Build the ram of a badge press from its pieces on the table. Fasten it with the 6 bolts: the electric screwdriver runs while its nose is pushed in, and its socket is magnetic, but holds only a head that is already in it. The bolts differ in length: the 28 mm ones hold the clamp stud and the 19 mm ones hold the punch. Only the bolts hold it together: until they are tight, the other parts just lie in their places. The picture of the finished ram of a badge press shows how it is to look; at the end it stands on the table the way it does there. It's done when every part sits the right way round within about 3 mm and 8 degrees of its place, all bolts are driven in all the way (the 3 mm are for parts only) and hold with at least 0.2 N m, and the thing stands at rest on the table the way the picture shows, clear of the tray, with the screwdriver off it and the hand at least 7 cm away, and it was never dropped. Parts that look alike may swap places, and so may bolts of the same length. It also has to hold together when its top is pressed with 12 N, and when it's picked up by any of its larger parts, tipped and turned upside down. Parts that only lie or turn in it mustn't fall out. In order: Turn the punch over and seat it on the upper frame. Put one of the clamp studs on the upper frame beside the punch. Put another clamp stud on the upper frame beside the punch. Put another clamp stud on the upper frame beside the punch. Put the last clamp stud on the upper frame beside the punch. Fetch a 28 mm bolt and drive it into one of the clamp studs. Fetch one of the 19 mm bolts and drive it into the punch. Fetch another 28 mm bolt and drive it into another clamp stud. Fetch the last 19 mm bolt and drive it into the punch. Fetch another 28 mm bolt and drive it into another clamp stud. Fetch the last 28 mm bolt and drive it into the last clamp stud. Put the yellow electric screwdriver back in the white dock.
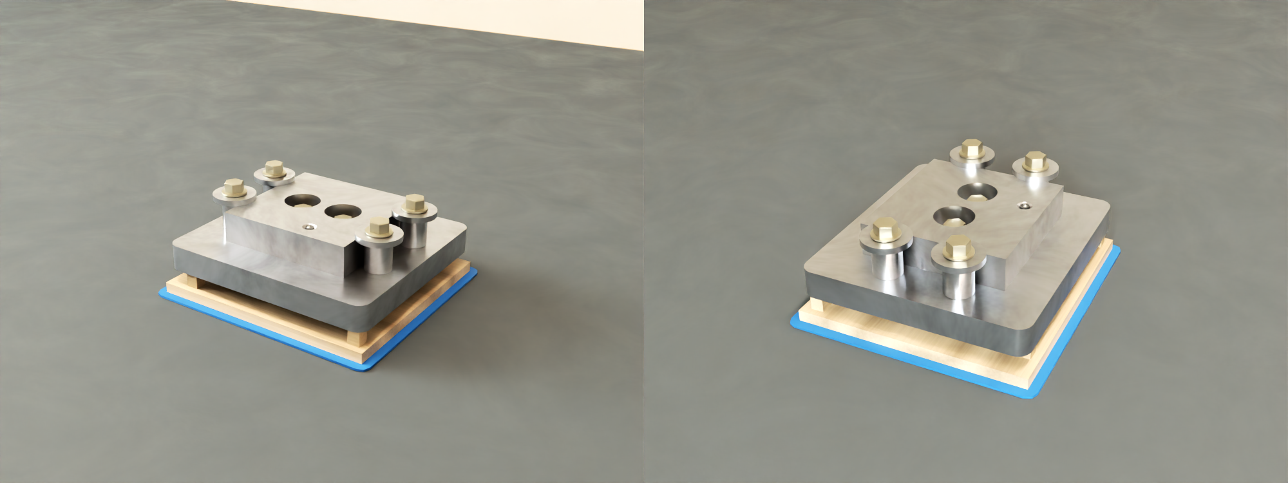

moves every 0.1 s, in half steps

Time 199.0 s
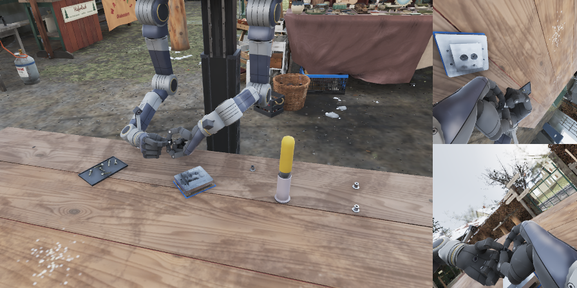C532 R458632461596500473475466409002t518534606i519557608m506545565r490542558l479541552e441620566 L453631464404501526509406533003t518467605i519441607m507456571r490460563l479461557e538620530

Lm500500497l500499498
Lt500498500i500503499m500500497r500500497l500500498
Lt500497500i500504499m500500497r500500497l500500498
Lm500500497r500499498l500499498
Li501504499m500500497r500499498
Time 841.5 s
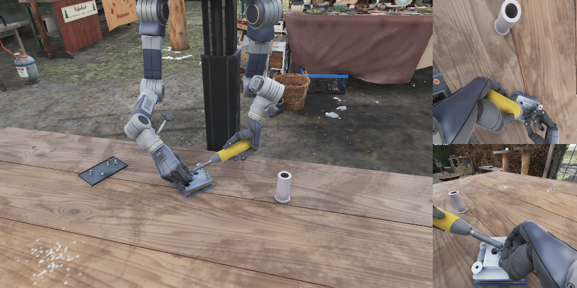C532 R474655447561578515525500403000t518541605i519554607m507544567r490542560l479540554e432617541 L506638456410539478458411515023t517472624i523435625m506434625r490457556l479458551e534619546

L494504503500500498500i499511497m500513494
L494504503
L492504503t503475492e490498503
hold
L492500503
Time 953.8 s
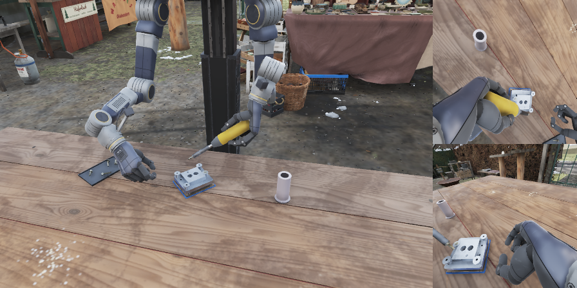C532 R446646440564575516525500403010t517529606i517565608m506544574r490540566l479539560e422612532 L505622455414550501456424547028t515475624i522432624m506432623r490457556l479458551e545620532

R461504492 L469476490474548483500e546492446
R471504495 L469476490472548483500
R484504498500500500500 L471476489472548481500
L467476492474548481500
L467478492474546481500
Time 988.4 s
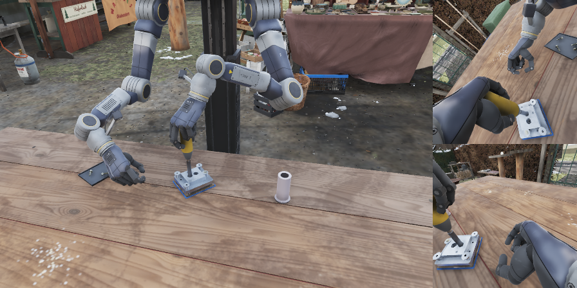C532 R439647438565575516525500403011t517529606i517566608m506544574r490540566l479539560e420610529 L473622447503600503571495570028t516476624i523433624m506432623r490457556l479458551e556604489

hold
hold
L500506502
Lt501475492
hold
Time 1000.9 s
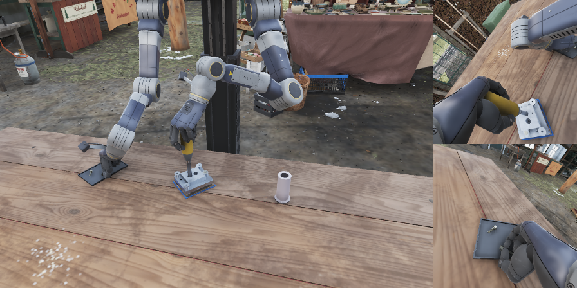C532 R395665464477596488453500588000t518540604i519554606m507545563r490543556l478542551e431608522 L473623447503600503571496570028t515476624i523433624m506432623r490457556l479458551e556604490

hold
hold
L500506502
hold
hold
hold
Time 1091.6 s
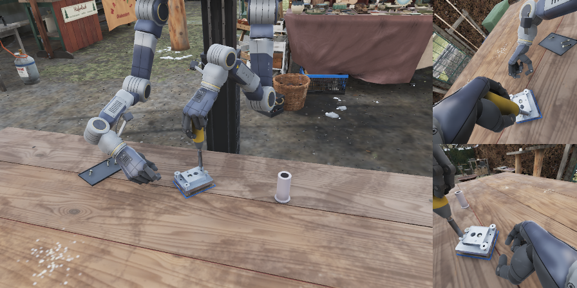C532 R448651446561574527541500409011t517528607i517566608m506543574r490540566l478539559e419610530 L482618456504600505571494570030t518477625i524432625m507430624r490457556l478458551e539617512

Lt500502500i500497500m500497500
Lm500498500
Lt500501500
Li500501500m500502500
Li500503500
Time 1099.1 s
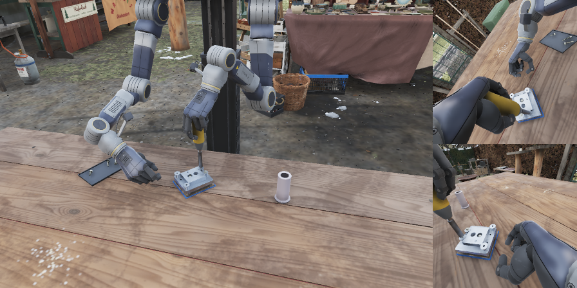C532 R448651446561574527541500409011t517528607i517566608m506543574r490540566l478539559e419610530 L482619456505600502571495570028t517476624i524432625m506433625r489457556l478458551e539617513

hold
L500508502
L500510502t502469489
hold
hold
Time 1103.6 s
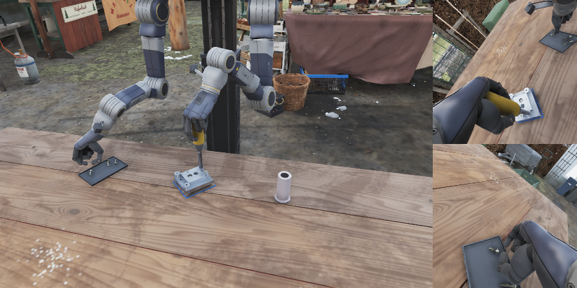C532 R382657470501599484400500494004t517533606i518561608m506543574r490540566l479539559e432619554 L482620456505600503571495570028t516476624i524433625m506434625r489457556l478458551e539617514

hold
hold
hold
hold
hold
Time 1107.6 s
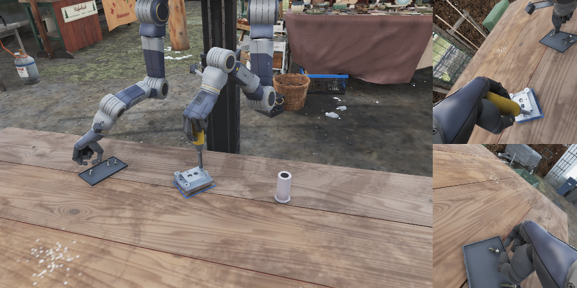C532 R382657470501599484400500494004t517533606i518561608m506543574r490540566l479539559e432619554 L482620456505600502571495570028t516476624i524433625m506433625r489457556l478458551e539617514

L502502502i497516495
L502496502
L502492502
L502494502t501469490
hold
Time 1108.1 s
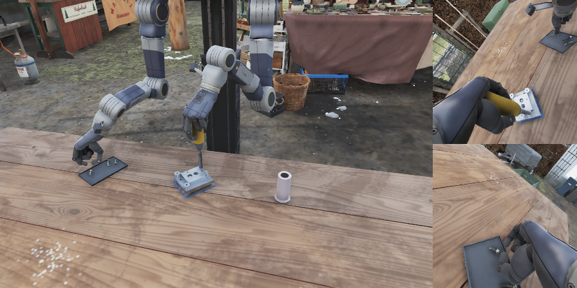C532 R382657470501599484400500494004t517533606i518561608m506543574r490540566l479539559e432619554 L482619456505600503571494570028t516476624i524432625m507433625r489457556l478458551e539617513

L502494502m499512495
L502488502
L502484502
L502480502m500513495
L500486502
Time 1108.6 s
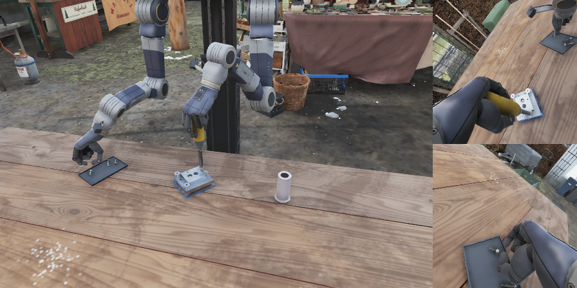C532 R382657470501599484400500494004t517533606i518561608m506543574r490540566l479539559e432619554 L482616456505600503571494570028t516476624i524432625m506433625r489457556l478458551e538617511

L500490502
R500500502
hold
Lt502470489
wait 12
Lt502470490
hold
hold
hold
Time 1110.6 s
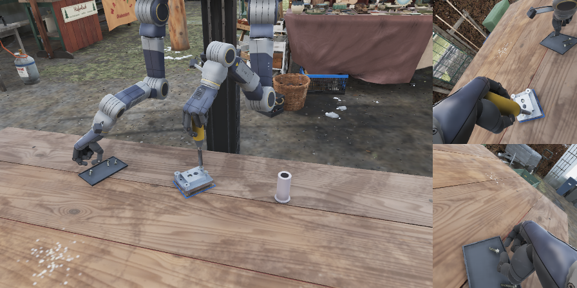C532 R382658470501599484400500494004t517533606i518561608m506543574r490540566l479539559e432619554 L482616456506600503571494570028t516476624i524432625m507433625r489457556l478458551e538616510

Lt503470489
hold
hold
hold
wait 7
R500502500
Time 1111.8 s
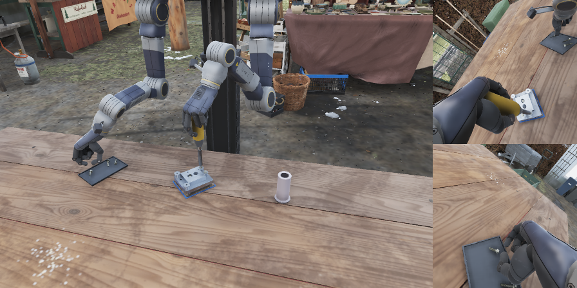C532 R382658470501599484400500494004t517533606i518561608m506543574r490540566l479539559e433619554 L482616456506600503571494570028t517476624i524432625m507433625r489457556l478458551e538616510

R500506496 Lt501470490
R501512492
R502518486500498500500
R502522486
R503522490
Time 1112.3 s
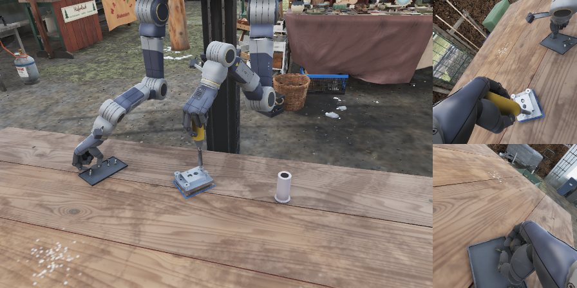C532 R381661467501599485400500494004t517533606i518561608m506543574r490540566l479539559e431619552 L482616456506600503571494570028t517476624i524432625m507433625r489457556l478458551e538616510

R501518494
R500514498
R500510500
R500508500
hold
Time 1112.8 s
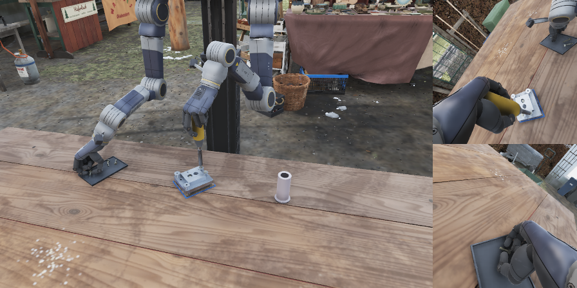C532 R381665466501599484400500494004t517533606i518560607m506543574r490540566l479539559e431619552 L482616456505600503571494570028t517476624i524432625m507433625r489457556l478458551e538616510

Rt501500501
Rt501501501
Rt501502500i500498500
Rt501504499i501496499m500500497r500500498l500501498
Rt501505498i501494498r500500497l501500497
R502504504t500505498m500500497l501500497
Ri500497499m500500497r500500497l501500497
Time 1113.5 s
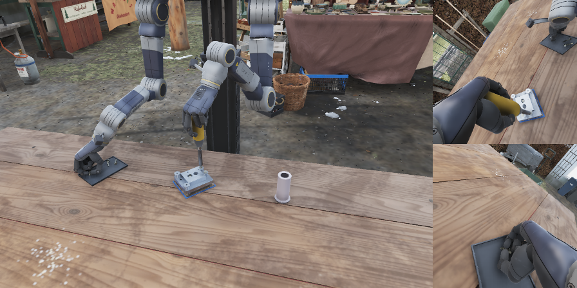C532 R381666466501599484400500494000t518538604i519556606m506543571r491540563l479539557e431619552 L482616456506600503571494570028t517476624i524432625m507433625r489457556l478458551e538616510

Rt500503500i500498500m500500497r500500497
Rm500500497l500500498
Ri500497500m500500497r500500497l500500498
Rt500503499i500496499m500500497l500500498
Rt500504499m500500497r499501497l500501498 Lt502470490
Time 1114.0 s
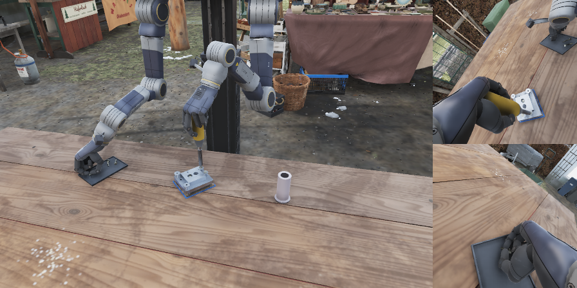C532 R382666466501599484400500493000t518539604i519555606m506543566r491540559l479539553e431619552 L482616456505600503571494570028t517476624i524432625m507433625r489457556l478458551e538616510

hold
Rm500501498
Ri501496499r500501499l500501499
Rm500501499
Rm500501499r500501499l500501499
Rr500502499
Rt500505498
hold
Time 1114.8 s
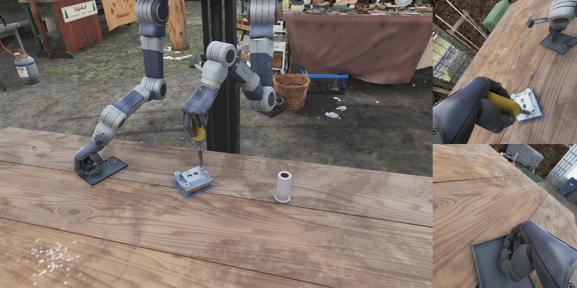C532 R382666466501599484400500494000t518540605i520554606m506545563r490543556l478541551e431619552 L482616456505600503571494570028t517476624i524432625m507433625r489457556l478458551e538616510

hold
hold
Rt501504498
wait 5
Lm499513495
hold
R500502504
R500498504
R500488504500500500500
R500478504t500505498
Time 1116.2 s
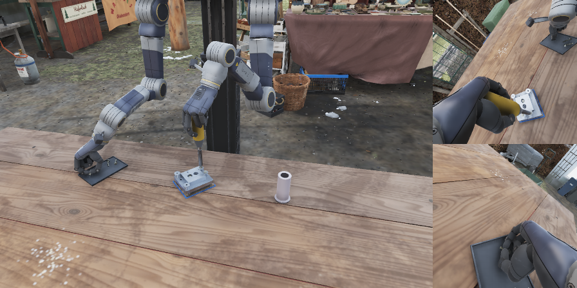C532 R382664466501599485400500493000t518540605i519554607m506545563r490543556l478541551e431619552 L482616456506600503571494570028t517476624i524432625m506433625r489457556l478458551e538616510

R508468503i500495498
R519460504502502500500
R541462505502504500500i501495497
R561468505504506500500t501506497i501495497
R581480507506508501500
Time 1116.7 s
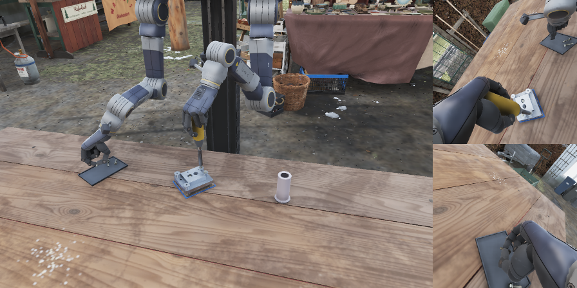C532 R390656467501599486400500496000t518540605i519554607m506545563r490543556l478541551e432619552 L482616456506600503571494570028t517476624i524432625m506433625r489457556l478458551e538616510

R596490509506510501500
R602500510508510499500
R602506508508510499500e496498480
R593516505506510499500t501505497
R581524503506510499500
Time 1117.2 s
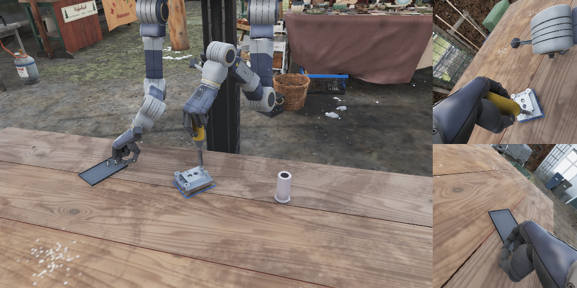C532 R418657469499600492400499506000t518540605i519554607m506545563r490543556l478541551e433619549 L482616456506600503571494570028t517476624i524432625m506433625r489457556l478458551e538616510

R563528501
R543530503504504498500
R523528505
R508524503
R500516502
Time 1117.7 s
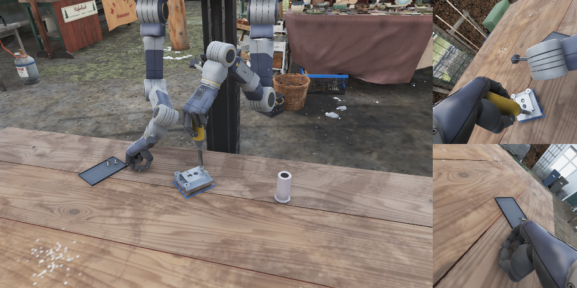C532 R426665469500600495400500509000t518540605i519554607m506545563r490543556l478541551e434618545 L482616456505600503571494570028t517476624i524432625m506433625r489457556l478458551e538616510

R498508502t501505498 Lt501470490
Rt500502499i500498499
R500500504t500499500i500501500
Rt500498500i500502500
Rt500497500i500503500
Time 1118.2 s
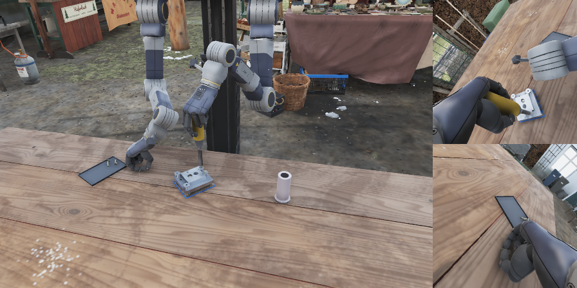C532 R426665469500600495400500509000t518539606i519555607m506545563r490543556l478541551e434618546 L482616456505600503571494570028t516476624i524432625m506433625r489457556l478458551e538616510

Rt500495500i499505500m500500501
Rt500495500i499505500m500499505r500499502l501498503
Ri499504500m500498507r500498506l500498505
Rm500498508r500499504l500499504
Rt500499501m500500506r500499503l500500502
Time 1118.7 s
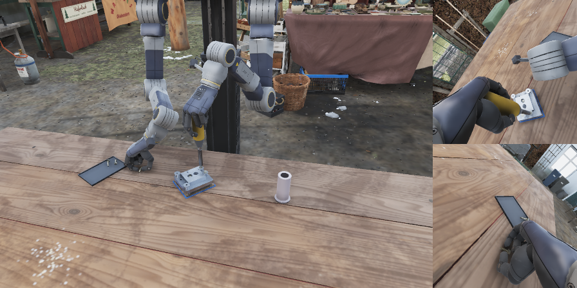C532 R426665469500600495400500509004t518533606i518561608m506543571r490541561l478540555e434618546 L482616456505600503571494570028t516476624i524432625m506433625r489457556l478458551e538616510

Rm500501504r500498503l500500503
Rm500500502r500498504l500500503
Rt500499500m500500502
Rr500500502l500500502
Rr500501502l501499502
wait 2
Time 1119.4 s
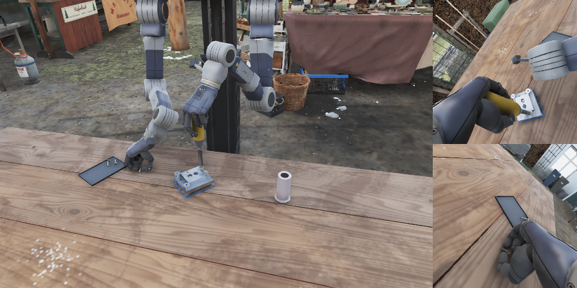C532 R426665469500600495400500509005t518532606i518562608m506543574r490540566l479539560e434618546 L482616456505600503571494570028t516476624i524432625m506433625r489457556l478458551e538616510

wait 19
R500496500
R498494500
R498490500500498500500
R498488496500492500500
R497484492498486500500
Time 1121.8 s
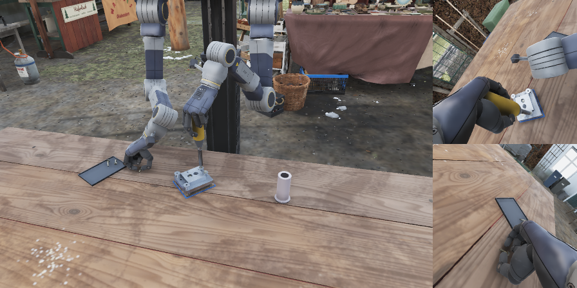C532 R425664469500600495400500507005t518532606i518562608m506543574r490540566l479539560e433618546 L482616456505600503571494570028t516476624i524432625m506433625r489457556l478458551e538616510

R494484487498476500500
R493486479498466500500t500501500
R491490473496458500500
R492492469496450498500
R490494469496446498500
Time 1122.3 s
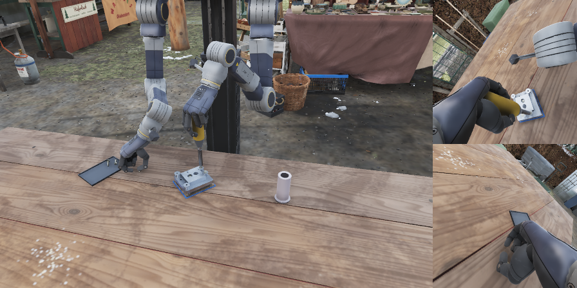C532 R423661462503600493404501473004t518533606i518562608m506543574r490540566l479539560e433619550 L482616456505600503571494570028t516476624i524432625m506433625r489457556l478458551e538616510

R490494469496444498500i500499500
R491494473496444498500t500501499i500498499r500500499l500500499
R491494477494444499500t500504498i501496498m500500497r500500497l500500498
R494494481496444498500t499500500i500499500m500501500r499500500l500501500
R494494485496444496500t500499501i500501501m500500501r500500501l500500501
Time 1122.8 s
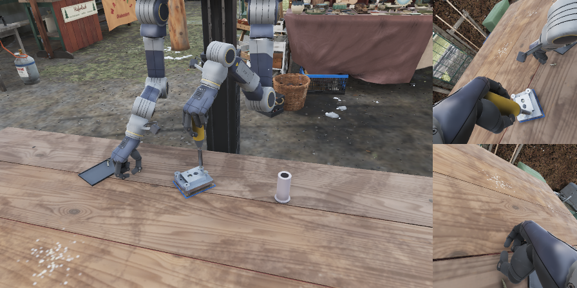C532 R421660455507599493427500432001t518535605i518559606m507543573r490540564l479539559e434620556 L482616456505600503571494570028t516476624i524432625m506433625r489457556l478458551e538616510

R494494487496442496500l500500501
R495496491498442496500t500499501
R497494492498444496500
R497494492498444496500
R497494494498442496500
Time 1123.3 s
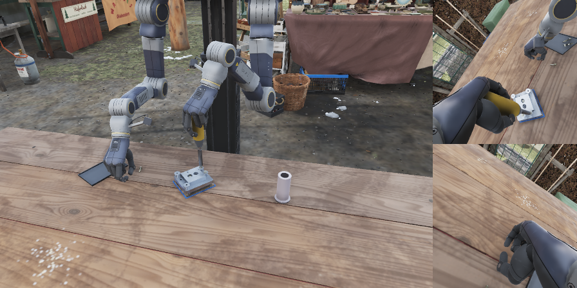C532 R420658451515599497477500403004t518533607i518561608m507543574r490540566l479539560e431619554 L482616456505600503571494570028t516476624i524432625m506433625r489457556l478458551e538616510

R500496498500442496500
R502494500500442496500e458488469
R502494502500442496500 Li497517494
R500494504500448498500
R502496504502452498500 Li498517494
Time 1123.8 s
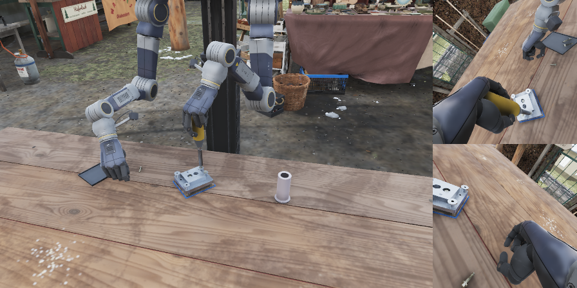C532 R420657451517598504525500403004t518533607i518561608m507543574r490540566l479539560e422616546 L482616456505600503571494570028t516476624i523432625m506433625r489457556l478458551e538616510

R500496504502464498500
R502496504500476498500
R502498504500488498500
hold
hold
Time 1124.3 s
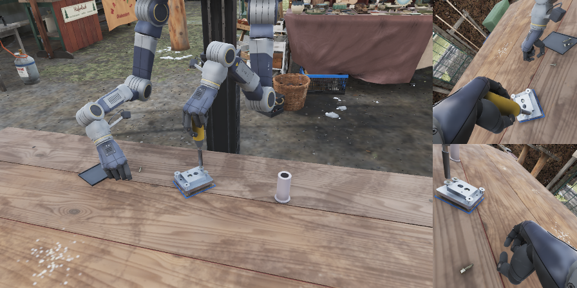C532 R420657452517598509548500412004t518533607i518561608m507543574r490540566l479539560e417614542 L482616456506600503571494570028t516476624i524432625m506433625r489457556l478458551e538616510

hold
hold
hold
hold
Lt502470490
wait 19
R502498502500498500500
R503496506500492500500
R505494509500482500500
R508494515502470500500
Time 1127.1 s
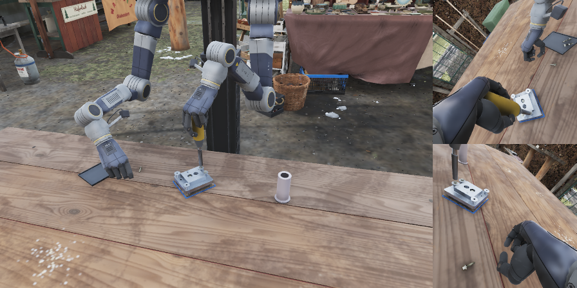C532 R421656453516598511556500417004t518533607i518561608m507543574r490540566l479539560e417613541 L482616456506600503571494570028t516476625i524432625m506433625r489457556l478458551e538616510

R508492519502460498500
R509490523502450498500
R509492525504446498500
R511496527504444498500
R511498529504444498500
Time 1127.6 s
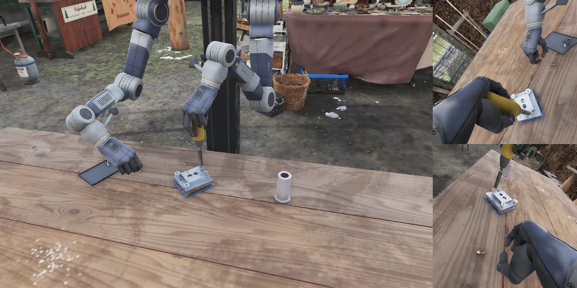C532 R423655459511597520585500448004t518533607i518561608m507543574r490540566l479539560e411608533 L482616456506600503571494570028t516476625i524432625m506433625r489457556l478458551e538616510

R509500529504446498500
R509504527504450498500
R508508521502460500500
R508510515502470500500
R505508509502482500500
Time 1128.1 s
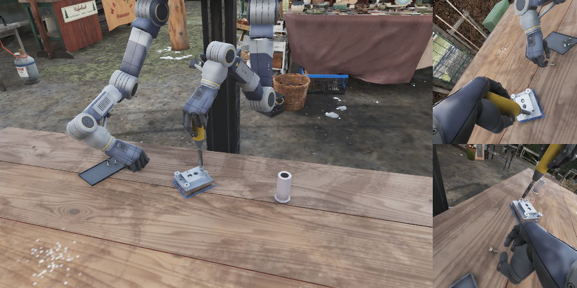C532 R425657465503597525599500489004t518533607i518561608m507543574r490540566l479539560e409604526 L482616456506600503571494570028t516476625i524432625m506433625r489457556l478458551e538616510

R504508504
R502504502500498500500
R500500502
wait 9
Lm500513494
hold
hold
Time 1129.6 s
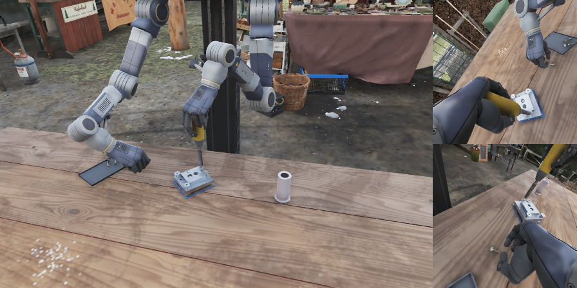C532 R425658465502597526600500491004t518533607i518561608m507543574r490540566l479539560e409603525 L482616456506600503571494570028t516476625i524433625m506433625r489457556l478458551e538616510

Li497517494m500513495
hold
hold
hold
R503500506
R503504508500498500500
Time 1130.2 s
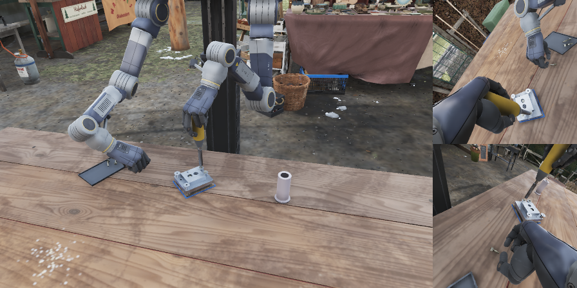C532 R425658465502597526600500491004t518533607i518561608m507543574r490540566l479539560e409603525 L482616456506600503571494570028t516476625i523432625m507433625r489457556l478458551e538616510

R502512514500496500500
R502518518500496500500
R502522516500496500500
R503522512
R503520508
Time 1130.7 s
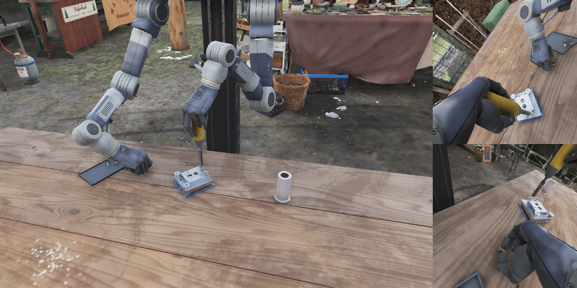C532 R425663468502597526600500494004t518533607i518561608m507543574r490540566l479539560e410605527 L482616456506600503571494570028t516476625i523432625m507433625r489457556l478458551e538616510

R502516504
R500510502
R500506502
hold
R502504504
Ri500499500
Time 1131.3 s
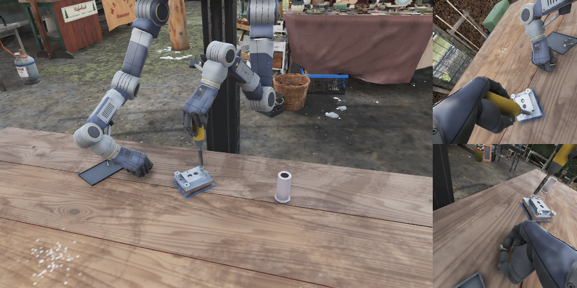C532 R425666469502597526600500494003t518534606i518561608m507543574r490540566l479539560e410605527 L482616456505600503571494570028t516476625i523432625m507433625r489457556l478458551e538616510

Rt500503499i500497499m500500499r500500499l500500499
Rt500505498i500495498m500500497r500500497l501500497
Rt501506498i501495498
Rt500505498i501496498m500500497r500500497l501501497
Rm500500497r500500497l501500497
Rt500501500i500499500m500500497
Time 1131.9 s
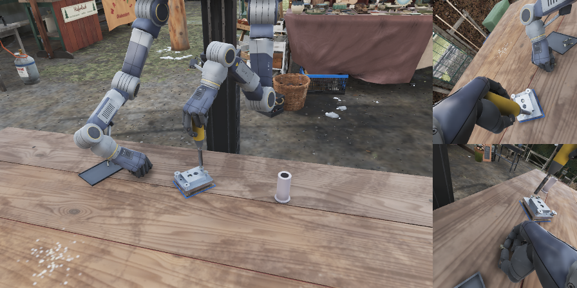C532 R426667469502597526600500494000t518539604i519556605m507543570r491540562l479539556e410605527 L482616456506600503571494570028t516476625i523432625m507433625r489457556l478458551e538616510

Rt500500501i500500501m500500497r500500497l500500498
Rm500500497r499501498
Rt500501501i500499501m500501498l500501499
Rr499502500l500501500
hold
Rt500502500i500498500r500501500
